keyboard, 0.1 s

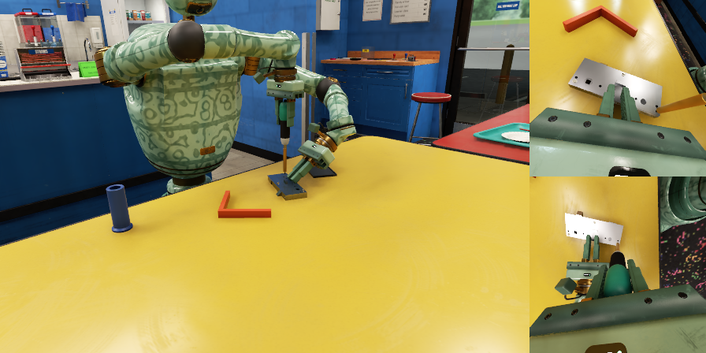R 54 229 1087, 0 100 0, -65 0 76, 34. L 74 380 1013, -71 61 -34, -43 0 90, 13. Base. Camera 411, -1 35 94, 100 3 0

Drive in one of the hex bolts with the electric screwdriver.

R> x10 L> x1
